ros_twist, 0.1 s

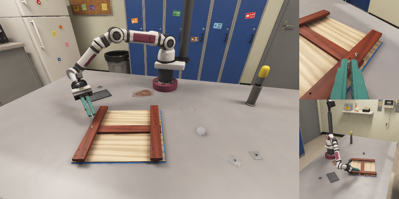R 474 -236 68, 55 68 -49, 77 -64 -2, 6. Camera 867 158 434, -81 -26 -52, -29 96 -2

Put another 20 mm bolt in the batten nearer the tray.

twist: {linear: {x: 0.003, y: -0.003, z: -0.027}, angular: {x: 0.05, y: -0.02, z: -0.01}}
gripper: {position: 0.000}
